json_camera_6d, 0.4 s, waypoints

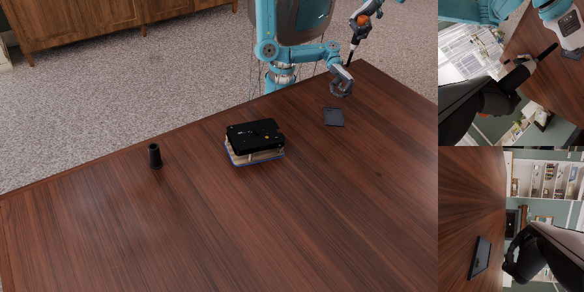R 485 -198 1406, -40 91 -8, 71 26 -66, 0, tips 18 38 106, 20 51 108, 6 45 64. L 522 -389 1213, 11 88 -47, 97 -19 -12, 0, tips 37 -65 101, 20 -34 73, 5 -34 72. Base. Camera 1698, 0 -70 -72
{"right": {"position": [0.485, -0.198, 1.406], "rotation": [0.581, 0.320, 0.749, 0.708, 0.256, -0.658], "gripper": 0.000, "thumb": [0.018, 0.038, 0.106], "index": [0.020, 0.051, 0.108], "middle": [0.006, 0.045, 0.064]}, "left": {"position": [0.522, -0.389, 1.213], "rotation": [0.195, 0.443, 0.875, 0.974, -0.192, -0.120], "gripper": 0.000, "thumb": [0.037, -0.065, 0.101], "index": [0.020, -0.034, 0.073], "middle": [0.005, -0.034, 0.072]}, "base": [0.000, 0.000, 0.000]}

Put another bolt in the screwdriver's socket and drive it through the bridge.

{"right": {"position": [0.483, -0.216, 1.412], "rotation": [0.367, 0.406, 0.837, 0.865, 0.182, -0.468], "gripper": 0.000, "thumb": [0.018, 0.041, 0.104], "index": [0.020, 0.049, 0.106], "middle": [0.006, 0.045, 0.064]}, "left": {"position": [0.485, -0.376, 1.204], "rotation": [0.222, 0.448, 0.866, 0.973, -0.152, -0.171], "gripper": 0.000, "thumb": [0.033, -0.070, 0.098], "index": [0.022, -0.046, 0.055], "middle": [0.006, -0.043, 0.052]}, "base": [0.000, 0.000, 0.000]}
